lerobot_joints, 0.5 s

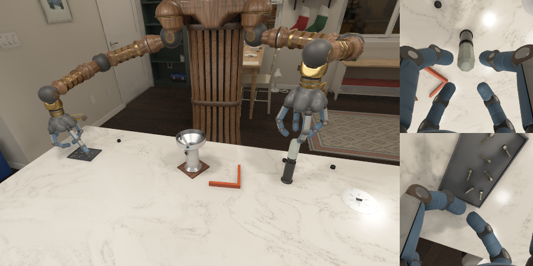R joints 79 75 -92 81 75 -86 25, 619 -677 820, 0 0 -100, 93 -37 0, 9, tips 0 -14 163, 144 0 160, 0 14 163, -146 0 158. L joints 64 86 -84 102 88 -97 -52, 666 401 1003, 0 0 -100, 0 100 0, 61, tips 0 40 179, 40 0 179, 0 -40 179, -40 0 179. Torso joints 288. Base. Camera 1384 189 1434, -83 -18 -53, -19 98 -5
{"right_j1.pos": 78.9, "right_j2.pos": 74.5, "right_j3.pos": -91.7, "right_j4.pos": 80.9, "right_j5.pos": 74.8, "right_j6.pos": -85.9, "right_j7.pos": 24.6, "right_grip.pos": 5, "right_thumb_x.pos": 0.0, "right_thumb_y.pos": -14.4, "right_thumb_z.pos": 163.0, "right_index_x.pos": 143.8, "right_index_y.pos": 0.0, "right_index_z.pos": 159.6, "right_middle_x.pos": -0.1, "right_middle_y.pos": 14.4, "right_middle_z.pos": 163.0, "right_ring_x.pos": -145.6, "right_ring_y.pos": 0.0, "right_ring_z.pos": 157.7, "left_j1.pos": 63.8, "left_j2.pos": 86.5, "left_j3.pos": -83.9, "left_j4.pos": 102.3, "left_j5.pos": 87.8, "left_j6.pos": -96.6, "left_j7.pos": -52.1, "left_grip.pos": 31, "left_thumb_x.pos": 0.0, "left_thumb_y.pos": 40.4, "left_thumb_z.pos": 178.8, "left_index_x.pos": 40.4, "left_index_y.pos": 0.0, "left_index_z.pos": 178.7, "left_middle_x.pos": 0.0, "left_middle_y.pos": -40.3, "left_middle_z.pos": 178.7, "left_ring_x.pos": -40.3, "left_ring_y.pos": 0.0, "left_ring_z.pos": 178.7, "t1.pos": 287.6, "forward.pos": 0.0, "left.pos": 0.0, "turn_left.pos": 0.0}

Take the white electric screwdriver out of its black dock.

{"right_j1.pos": 78.9, "right_j2.pos": 74.3, "right_j3.pos": -91.8, "right_j4.pos": 80.8, "right_j5.pos": 74.7, "right_j6.pos": -85.7, "right_j7.pos": 24.6, "right_grip.pos": 5, "right_thumb_x.pos": 0.0, "right_thumb_y.pos": -14.3, "right_thumb_z.pos": 163.0, "right_index_x.pos": 147.0, "right_index_y.pos": 0.0, "right_index_z.pos": 156.4, "right_middle_x.pos": -0.1, "right_middle_y.pos": 14.5, "right_middle_z.pos": 163.2, "right_ring_x.pos": -145.8, "right_ring_y.pos": 0.3, "right_ring_z.pos": 157.5, "left_j1.pos": 64.3, "left_j2.pos": 83.0, "left_j3.pos": -87.5, "left_j4.pos": 102.4, "left_j5.pos": 83.9, "left_j6.pos": -93.3, "left_j7.pos": -58.3, "left_grip.pos": 31, "left_thumb_x.pos": 0.0, "left_thumb_y.pos": 40.5, "left_thumb_z.pos": 178.7, "left_index_x.pos": 40.9, "left_index_y.pos": 0.0, "left_index_z.pos": 178.6, "left_middle_x.pos": 0.0, "left_middle_y.pos": -40.9, "left_middle_z.pos": 178.6, "left_ring_x.pos": -40.9, "left_ring_y.pos": 0.0, "left_ring_z.pos": 178.6, "t1.pos": 290.4, "forward.pos": 0.1, "left.pos": 0.1, "turn_left.pos": 0.0}
